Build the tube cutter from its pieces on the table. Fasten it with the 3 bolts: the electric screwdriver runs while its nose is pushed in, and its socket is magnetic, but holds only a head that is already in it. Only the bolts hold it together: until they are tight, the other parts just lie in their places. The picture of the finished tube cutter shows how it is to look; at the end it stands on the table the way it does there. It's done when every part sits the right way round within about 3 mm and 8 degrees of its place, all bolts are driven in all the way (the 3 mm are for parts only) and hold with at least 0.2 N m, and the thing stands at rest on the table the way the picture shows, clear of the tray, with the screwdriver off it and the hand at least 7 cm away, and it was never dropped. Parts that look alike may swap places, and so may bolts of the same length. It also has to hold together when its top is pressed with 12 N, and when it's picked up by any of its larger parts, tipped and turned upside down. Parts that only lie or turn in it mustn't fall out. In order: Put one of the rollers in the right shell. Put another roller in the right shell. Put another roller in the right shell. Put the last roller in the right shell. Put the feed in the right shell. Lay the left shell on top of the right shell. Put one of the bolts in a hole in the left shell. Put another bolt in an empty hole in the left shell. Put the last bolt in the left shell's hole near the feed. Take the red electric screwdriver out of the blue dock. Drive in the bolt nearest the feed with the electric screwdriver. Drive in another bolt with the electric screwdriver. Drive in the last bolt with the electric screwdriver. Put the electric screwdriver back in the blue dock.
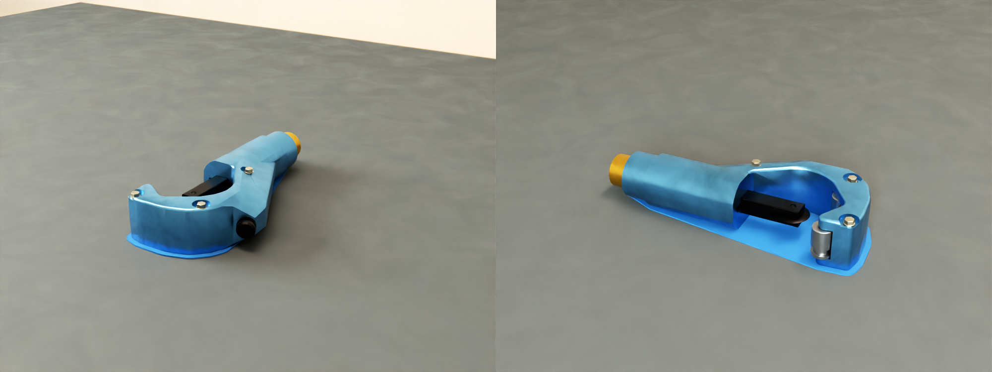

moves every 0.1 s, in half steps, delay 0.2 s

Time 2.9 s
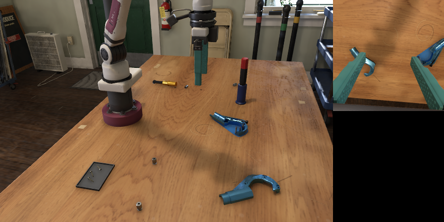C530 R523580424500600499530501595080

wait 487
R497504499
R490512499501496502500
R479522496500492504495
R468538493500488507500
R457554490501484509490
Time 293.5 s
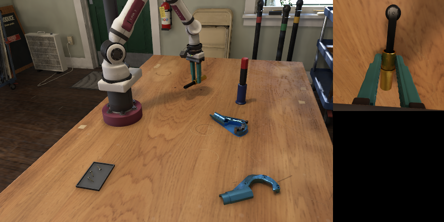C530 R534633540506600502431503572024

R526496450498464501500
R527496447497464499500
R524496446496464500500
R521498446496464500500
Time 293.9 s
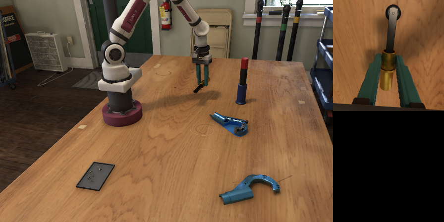C530 R540632528504600503413502550024

R520500444497464499500
R519500442498464501500
R519500442498462501500
R517502443497462499500
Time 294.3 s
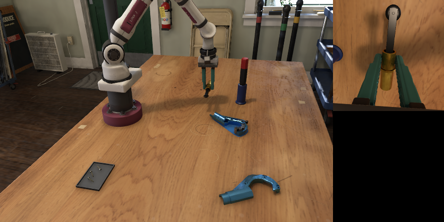C530 R544632516503600502403503524024

R515504442497464499500
R514506441497464502500
R511506440497464502500
R511508440497464499500
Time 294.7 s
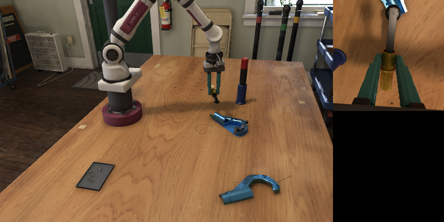C530 R548632504502600502400502496024

R508512442497464499500
R506512443498464501500
R505514446498466501500
R504518451497470499500
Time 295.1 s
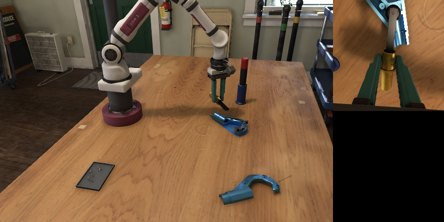C530 R550635491500600500405500469024

R503518461497476499500
R503516473498484501500
R502512485498492501500
R501508495500496500500
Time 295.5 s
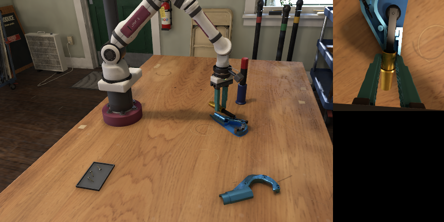C530 R551639480500600499415499448024

hold
R500500500
hold
hold
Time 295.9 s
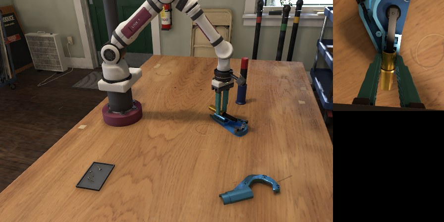C530 R551641478499600499417499444024

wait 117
R499502498
R496506498503500501500
R497508499505500501500
R498508501505500501500
R498506501
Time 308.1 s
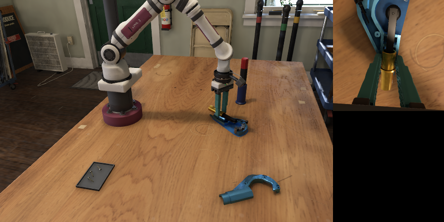C530 R550642478499600501417499444024

R500506500501500502500
R500504500
R500502500
R500502500
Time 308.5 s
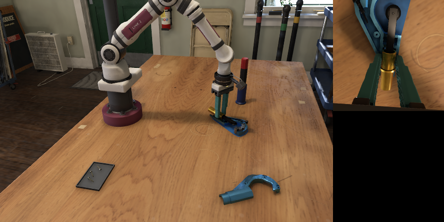C530 R550644478497600503417499444024

R502502499
R502500496
R502498496499500498500
R501498497496500498500
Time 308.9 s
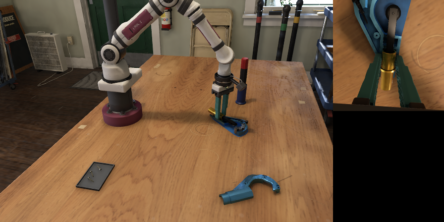C530 R551644478497600503417499444024

R501498497496500498500
R502500499496500498500
R502500499496500498500
R503500501
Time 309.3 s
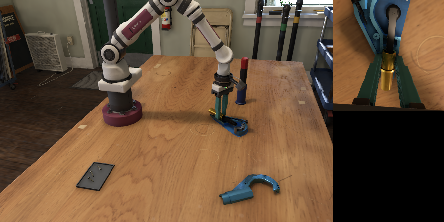C530 R551644478499600501417500444024

R501502502497500499500
hold
R500500500
hold
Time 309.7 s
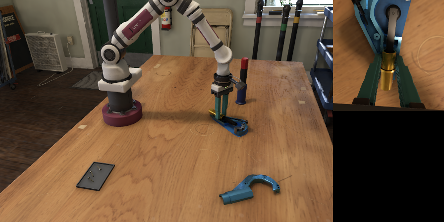C530 R551645478500600499417499445024

R497502499
R496502498
R495502496500500500500
hold
R499500498
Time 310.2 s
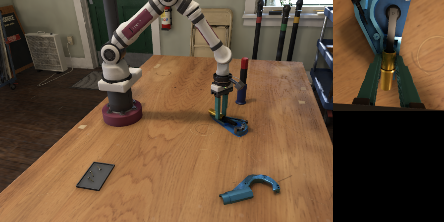C530 R551645478500600499417499445024

R500500500
hold
hold
hold
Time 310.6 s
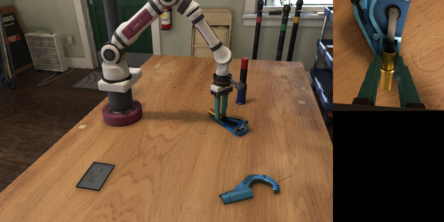C530 R551645478500600499417500444024

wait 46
R500500500500500500514
R500500500500500500504
hold
R500498500
R502498499
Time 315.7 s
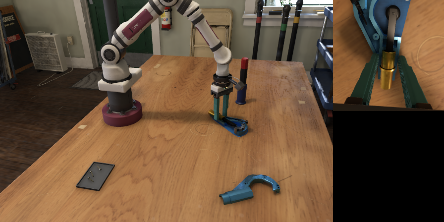C530 R551645478500600499417500444038

R502498499501500502500
R499498498
hold
hold
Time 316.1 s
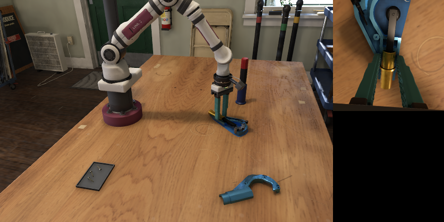C530 R551645478500600499417499444028

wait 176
R500498500
R500496500
R500490500
R501484497502502499500
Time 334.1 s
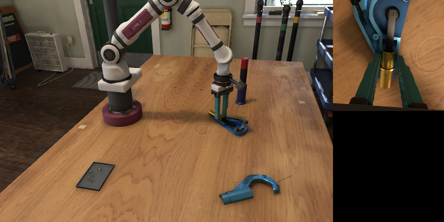C530 R551645477499600499417499444028

R501480490502506499500
R501476478504512500500
R503476466506520499500
R505478457508528498500
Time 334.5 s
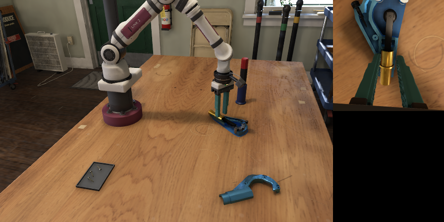C530 R551641476500600500415500447028

R505482450510532497505
R506484448510532497500
R506486448510532497504
R507488445510534497500
